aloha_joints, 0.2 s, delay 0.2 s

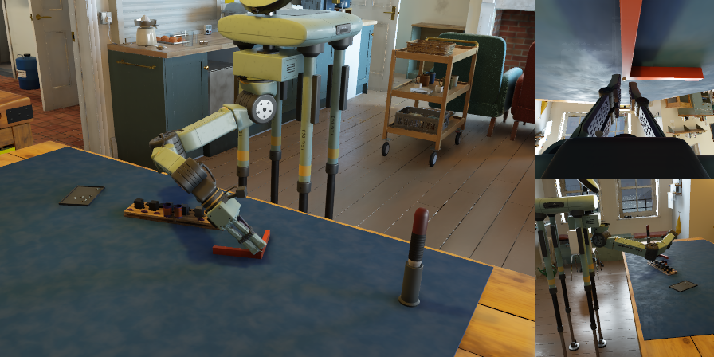R joints 24 74 -78 84 -69 74 -59, 710 331 45, -28 66 -70, -92 -40 -1, 13. Torso joints 604. Base. Camera 1718 994 707, -79 -49 -37, -54 84 2
[0.424, 1.286, -1.367, 1.474, -1.210, 1.291, -1.031, 0.11, 0.604, 0.000, 0.000, 0.000]

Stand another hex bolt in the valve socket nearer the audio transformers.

[0.465, 1.096, -1.288, 1.392, -1.063, 1.291, -1.238, 0.11, 0.604, 0.000, 0.000, 0.000]
